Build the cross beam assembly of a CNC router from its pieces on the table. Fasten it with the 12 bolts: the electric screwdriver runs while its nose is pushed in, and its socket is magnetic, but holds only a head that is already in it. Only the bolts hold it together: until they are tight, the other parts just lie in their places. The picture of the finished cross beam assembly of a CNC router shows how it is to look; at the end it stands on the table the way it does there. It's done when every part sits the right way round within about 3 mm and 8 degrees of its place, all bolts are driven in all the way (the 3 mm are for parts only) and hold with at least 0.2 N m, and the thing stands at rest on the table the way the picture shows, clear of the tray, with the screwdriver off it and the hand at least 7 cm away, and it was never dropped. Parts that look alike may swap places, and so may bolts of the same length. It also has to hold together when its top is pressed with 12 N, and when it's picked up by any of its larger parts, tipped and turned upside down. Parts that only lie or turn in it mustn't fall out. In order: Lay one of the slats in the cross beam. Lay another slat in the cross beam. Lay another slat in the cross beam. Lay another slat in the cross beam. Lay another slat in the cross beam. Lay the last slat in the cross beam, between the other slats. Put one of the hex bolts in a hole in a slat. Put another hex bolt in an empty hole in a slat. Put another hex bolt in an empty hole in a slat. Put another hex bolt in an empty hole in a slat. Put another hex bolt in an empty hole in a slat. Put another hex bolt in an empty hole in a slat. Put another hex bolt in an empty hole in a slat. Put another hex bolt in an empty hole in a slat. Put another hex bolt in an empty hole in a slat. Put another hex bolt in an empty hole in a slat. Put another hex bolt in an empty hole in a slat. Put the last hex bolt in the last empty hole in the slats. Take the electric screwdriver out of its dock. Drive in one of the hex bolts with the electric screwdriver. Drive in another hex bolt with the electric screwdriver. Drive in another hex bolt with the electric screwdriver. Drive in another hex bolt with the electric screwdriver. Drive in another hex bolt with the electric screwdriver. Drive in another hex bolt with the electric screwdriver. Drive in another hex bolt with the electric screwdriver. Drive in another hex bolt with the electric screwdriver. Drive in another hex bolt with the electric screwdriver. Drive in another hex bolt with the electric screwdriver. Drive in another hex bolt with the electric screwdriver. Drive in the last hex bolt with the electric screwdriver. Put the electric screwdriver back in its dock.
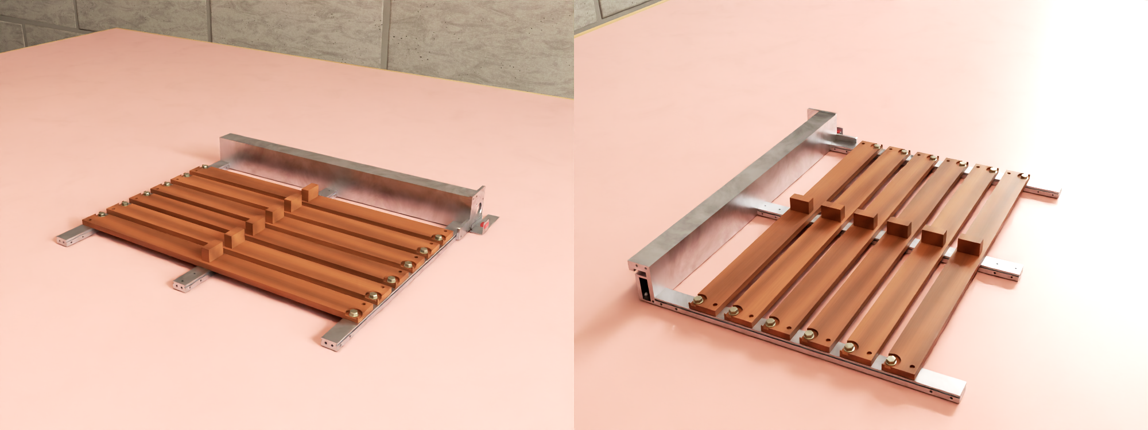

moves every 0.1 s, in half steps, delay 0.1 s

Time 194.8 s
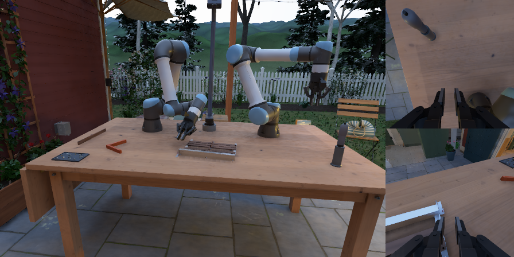C516 R482596537457567439417498556020 L666546538500600501403500525018

R394498520514526489500
R394500522514528487500
R396502521514526487500
R395502524512526488500
R395502526512526488500
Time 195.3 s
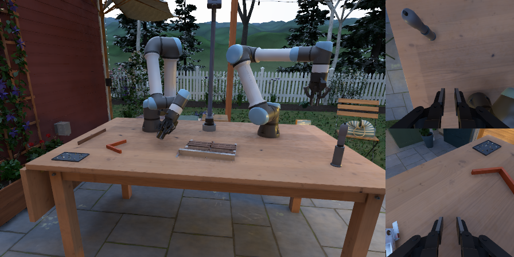C516 R450596543454580461434498575025 L666546538500600501403500525018

R395502528512524488500
R394500532510524488500
R396500534510524488500
R396498534510526486500
R399496535508526486504
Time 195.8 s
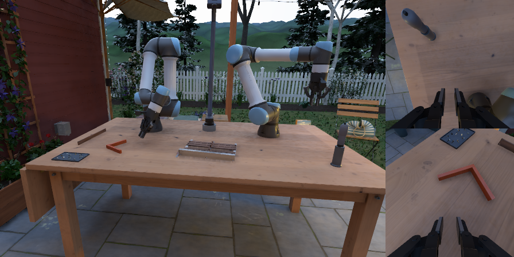C516 R422597552458588479452498587025 L666546538500600501403500525018

R397496538506524487500
R397496538505524485500
R399498535505524485500
R399498535505524485500
R399500539506524487500
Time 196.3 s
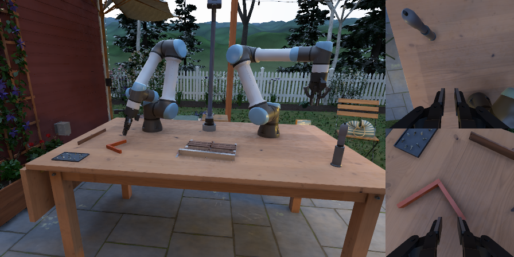C516 R395597561469595491472500596029 L666546538500600501403500525018

R398502543503524485500
R404502542503522485500
R406500542503522485500
R405498546501522486500
R406498550499522486500
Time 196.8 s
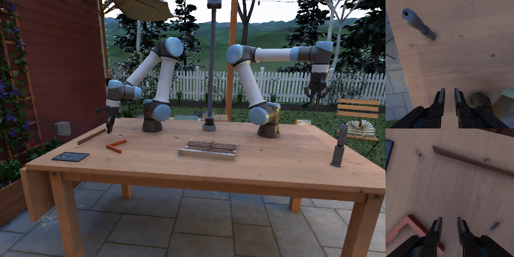C516 R369597573483599499493500600029 L666546538500600501403500525018

R406500550499522486500
R406502550501522486504
R411506547500522488500
R419510546498518490497
R434516537499514492500
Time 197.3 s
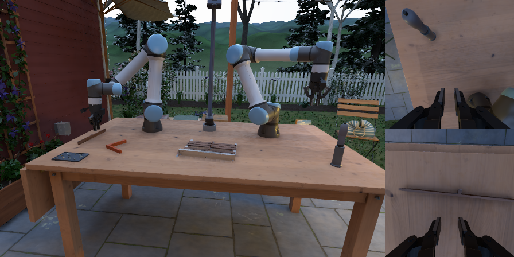C516 R344598586497600500513501599031 L666546538500600501403500525018

R452520527499510494500
R472520515
R489516506
R496508501
hold
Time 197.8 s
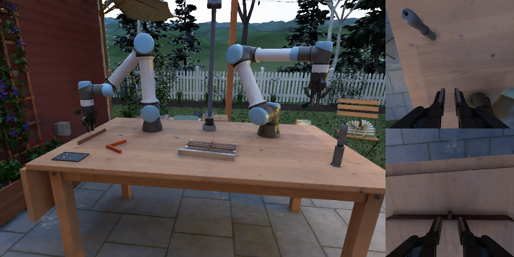C516 R335602591501600499519501598030 L666546538501600501403500525018

hold
hold
hold
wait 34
R500502502500500500503
R498506502500500500503
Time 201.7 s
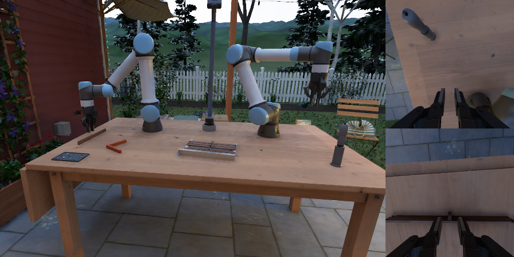C516 R335602591500600499519501598030 L666546538501600501403500525018

R499512504500500500491
R497518505
R496522503500502500500
R498522502
R498520502
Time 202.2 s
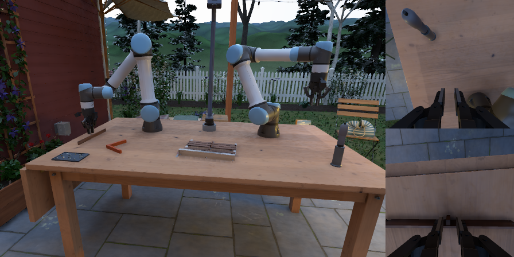C516 R334606592501600499519501598025 L666546538501600501403500525018

R498514500
R498510500500500500503
hold
hold
R500500500500500502475
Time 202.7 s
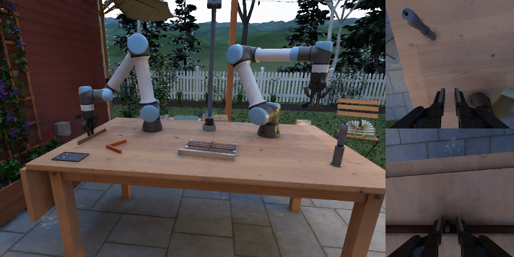C516 R334610592501600499520501598025 L666546538501600501403500525018

hold
hold
hold
R500500500
hold
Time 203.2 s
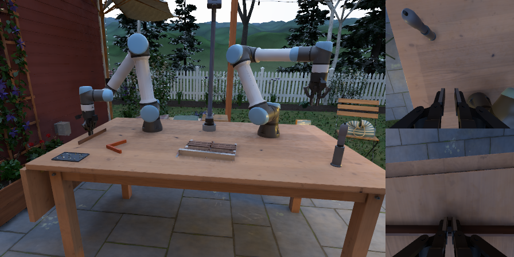C516 R334610592500600499520501598007 L666546538501600501403500525018

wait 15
R500498500
R500492500
R502482498
R506470497
R511462494500504498500
R520458488500512500500
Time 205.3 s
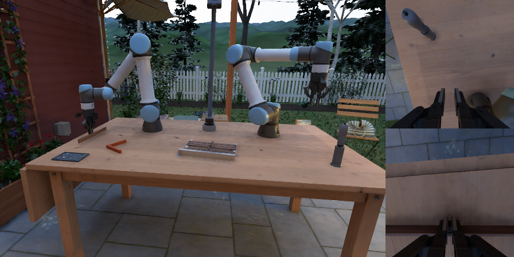C516 R335605592500600499520501598007 L666546538501600501403500525018

R530464484500520500500
R535480481500526500500
R537502481500526500500
R534524484500522500500
R524536487500516500500
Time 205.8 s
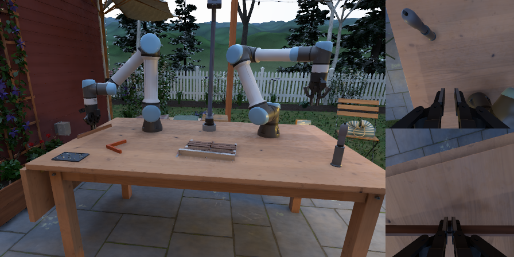C516 R344600587499600499539501592007 L666546538501600501403500525018

R513536493500508500500
R506530497
R502522498
R502516500
hold
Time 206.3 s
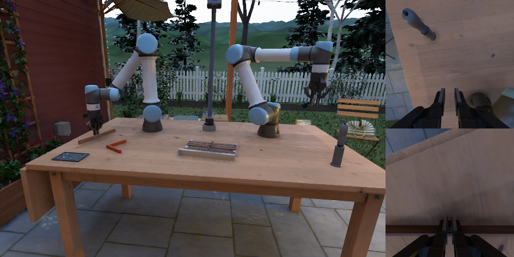C516 R346608586499600499544501590007 L666546538501600501403500525018

hold
hold
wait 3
R500502500
hold
R500502500
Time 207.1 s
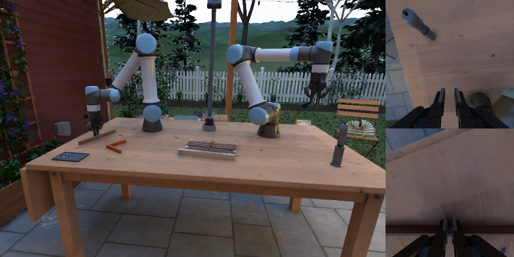C516 R346609586499600499544501590007 L666546538501600501403500525018

R500502500
R500504500
hold
R500502500
R500502500
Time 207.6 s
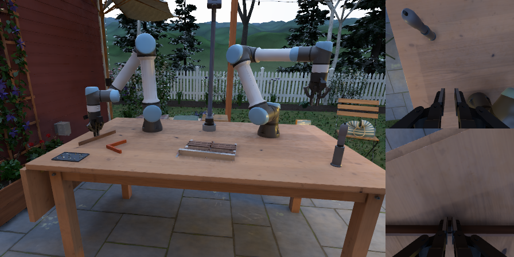C516 R346610586499600499544501590007 L666546538501600501403500525018

hold
R500500500
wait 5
R500500500500500500515
hold
hold
hold
hold
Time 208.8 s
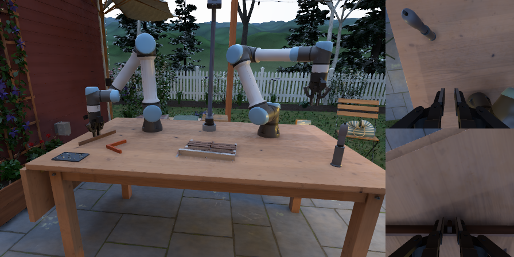C516 R346610586499600499544501590022 L666546538501600501403500525018

R500494500
R500488500497500496500
R500484500491500485500
R498484500487500474505
R498482500482500459500
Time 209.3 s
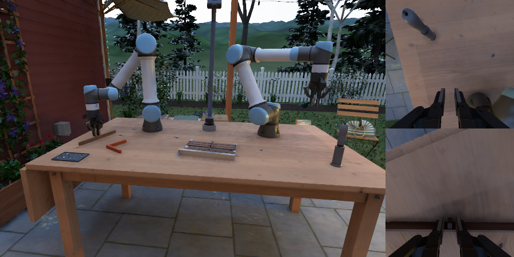C516 R346607586509599494544502590028 L666546538501600501403500525018

R498482502476500449500
R496486503474500448500
R496488501477500451503
R498492500483500464500
R498496502490500478500
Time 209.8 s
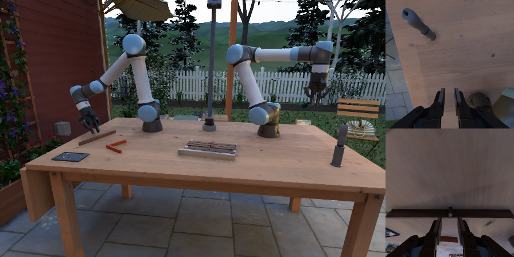C516 R345603586547585476545501590030 L666546538500600501403500525018

R500498500495500487500
R500500500
hold
hold
hold
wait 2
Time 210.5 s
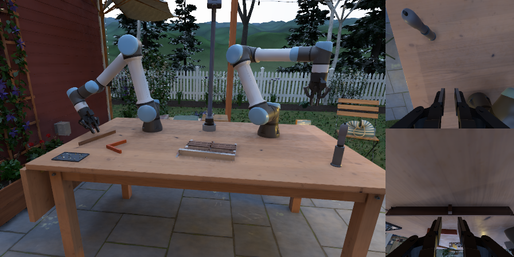C516 R345603586552582474545500589030 L666546538501600501403500525018

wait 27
R500500500500500500503
R500504500500500500503
R498510502500500500490
R498518502
R500524500
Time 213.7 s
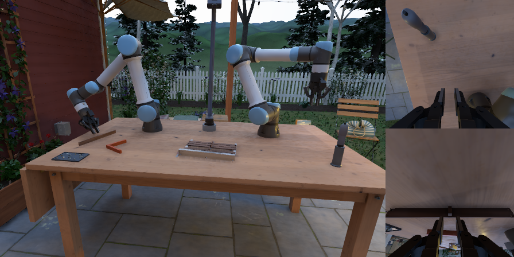C516 R345605586552582474545500589024 L666546538501600501403500525018

R502526500
R502524500
R502518502
R500512500498500502503
R500506500498500502503
